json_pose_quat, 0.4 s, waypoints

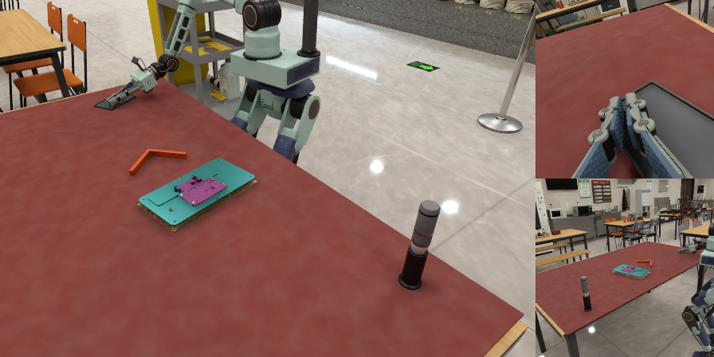R 434 -444 24, 93 -15 -34, -16 -99 0, 6. Base. Camera 1185 1017 671, -63 -54 -56, -65 76 -1
{"arm": {"position": [0.434, -0.444, 0.024], "rotation": [0.048, 0.815, -0.065, 0.573], "gripper": 0.006}, "base": [0.000, 0.000, 0.000]}

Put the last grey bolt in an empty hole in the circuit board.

{"arm": {"position": [0.435, -0.446, 0.064], "gripper": 0.000}}
